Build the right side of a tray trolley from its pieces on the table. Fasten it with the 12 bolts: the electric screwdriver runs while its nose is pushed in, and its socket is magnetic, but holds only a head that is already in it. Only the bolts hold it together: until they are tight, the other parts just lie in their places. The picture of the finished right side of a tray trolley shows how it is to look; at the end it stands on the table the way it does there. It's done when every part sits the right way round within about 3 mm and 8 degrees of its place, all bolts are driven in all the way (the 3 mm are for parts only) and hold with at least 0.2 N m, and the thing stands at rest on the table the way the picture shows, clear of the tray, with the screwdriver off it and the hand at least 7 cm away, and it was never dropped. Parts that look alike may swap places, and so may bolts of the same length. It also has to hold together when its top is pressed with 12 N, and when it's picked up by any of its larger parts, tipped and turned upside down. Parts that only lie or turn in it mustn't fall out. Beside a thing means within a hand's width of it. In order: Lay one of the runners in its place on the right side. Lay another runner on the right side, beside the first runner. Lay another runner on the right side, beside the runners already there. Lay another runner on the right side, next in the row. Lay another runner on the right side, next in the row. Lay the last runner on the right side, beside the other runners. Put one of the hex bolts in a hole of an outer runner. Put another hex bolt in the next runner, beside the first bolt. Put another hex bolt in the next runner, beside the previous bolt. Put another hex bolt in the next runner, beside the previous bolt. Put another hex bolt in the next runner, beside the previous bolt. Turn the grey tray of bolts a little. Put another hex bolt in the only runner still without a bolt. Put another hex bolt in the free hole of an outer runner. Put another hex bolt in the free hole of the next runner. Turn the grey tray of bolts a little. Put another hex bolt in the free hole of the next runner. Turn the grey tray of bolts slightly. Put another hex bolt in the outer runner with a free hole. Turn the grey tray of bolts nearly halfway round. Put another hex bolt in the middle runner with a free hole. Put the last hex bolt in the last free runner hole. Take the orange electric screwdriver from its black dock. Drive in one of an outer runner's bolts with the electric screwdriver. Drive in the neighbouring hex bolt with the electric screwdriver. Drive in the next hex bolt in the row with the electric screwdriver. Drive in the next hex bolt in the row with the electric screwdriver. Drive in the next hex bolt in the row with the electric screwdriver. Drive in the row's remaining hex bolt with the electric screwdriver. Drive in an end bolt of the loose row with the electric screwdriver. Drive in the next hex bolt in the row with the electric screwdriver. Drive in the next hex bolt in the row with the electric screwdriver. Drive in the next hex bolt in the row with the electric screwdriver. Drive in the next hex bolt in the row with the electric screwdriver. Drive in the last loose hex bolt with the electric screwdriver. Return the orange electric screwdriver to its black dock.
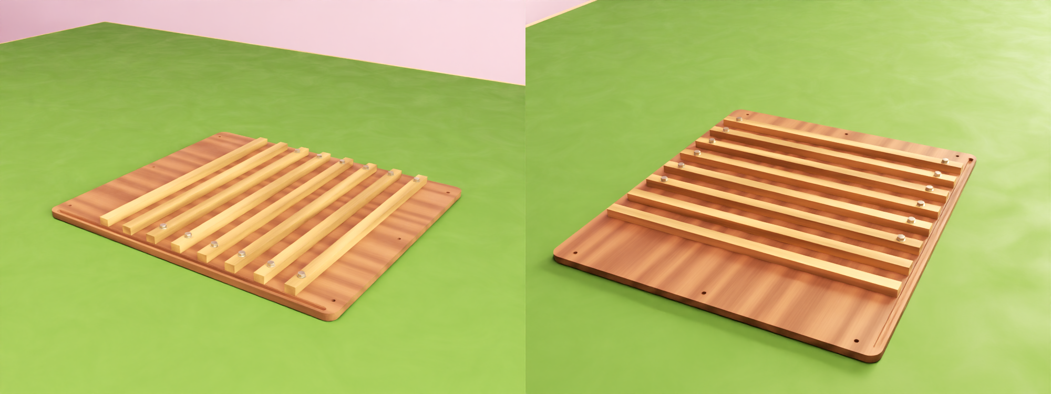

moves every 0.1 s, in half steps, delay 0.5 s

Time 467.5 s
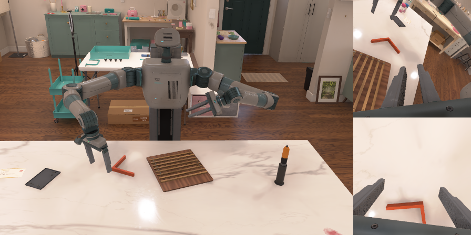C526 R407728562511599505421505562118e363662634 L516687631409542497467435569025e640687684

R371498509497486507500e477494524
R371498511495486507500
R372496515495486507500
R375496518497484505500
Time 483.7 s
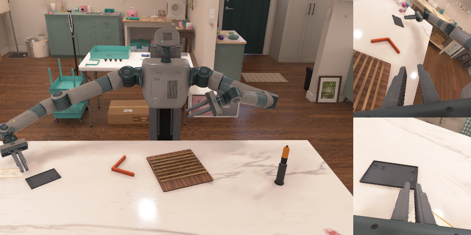C526 R311745573558547434424501434011e330692676 L516687631409542497467435569025e640686684

hold
hold
hold
hold
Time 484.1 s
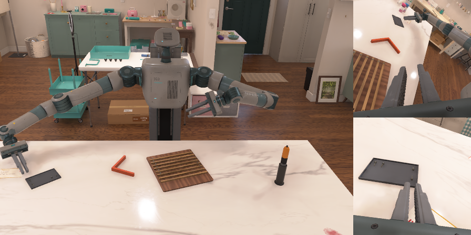C526 R311746573559546434425500434011e332694674 L516687631409542497467435569025e640686684

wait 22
R507496496
R516496490
R528498477
R536498467
R538500461
R539502462500502502500
R531504473
R518504488498504502500
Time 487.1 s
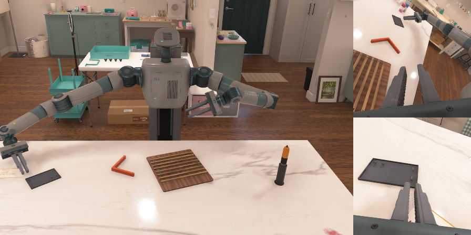C526 R312746572559546434425500434011e332694674 L516687631409542497467435569025e640686684

R509504496498506500500
R504502501500510500500
R505498503500514500500
R505496505500516500500
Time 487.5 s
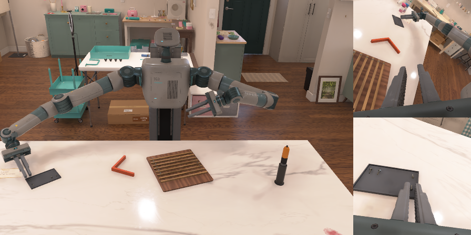C526 R318747565558547434425500434011e333694672 L516687631409542497467435569025e640686684

R505496505498516500500
R507496505500516500500
R507496505500514500500e483480533
R505496505500514500500
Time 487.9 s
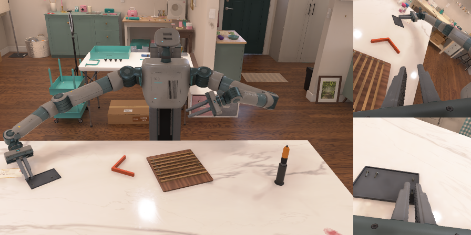C526 R320748563556547432423500437011e331694676 L516687631409542497467435569025e640686684

hold
R502498502500506500500
R500502500
R500504498
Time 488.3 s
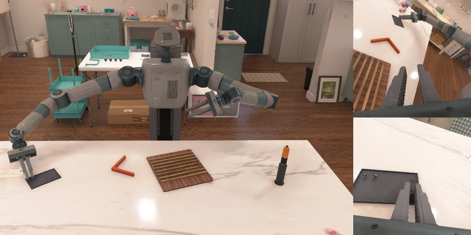C526 R321748563548547426416500445011e326692685 L516687631409542497467435569025e640686684

R500504498
R500502498
R500500500
hold
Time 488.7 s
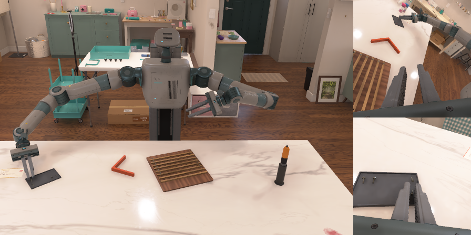C526 R321748563543547423413500451011e324689689 L516687631409542497467435569025e640687684

R502498502
R502498502500500500489
hold
hold
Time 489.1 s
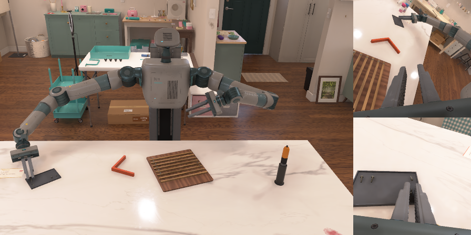C526 R321749563543547423413500451011e325690689 L516687631409542497467435569025e640687684

hold
hold
hold
hold
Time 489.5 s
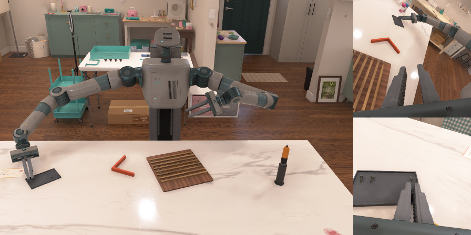C526 R321750563543547423413500451006e325690688 L516687631409542497467435569025e640687684

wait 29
R502492502 L505490503
R503486503 L508476506
R512474506502502498500 L514454509
R525466509503504497500 L521434512
R548460512509506496500 L528410514
R569458515515508493500 L532396515
R591456520521512491500 L532398515
R606460525524514488500 L529412512
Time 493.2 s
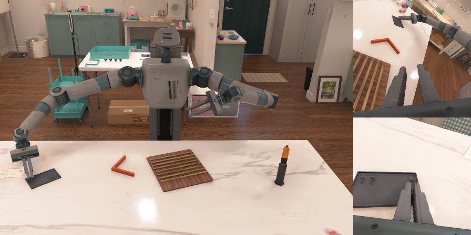C526 R321749563543547423413500451006e325689689 L516685632409542497467435569025e640686684

R613462528524514488500 L523434511
R611466526524514488500 L516454509
R611472526524514488500 L510472508
R612474526526514488500
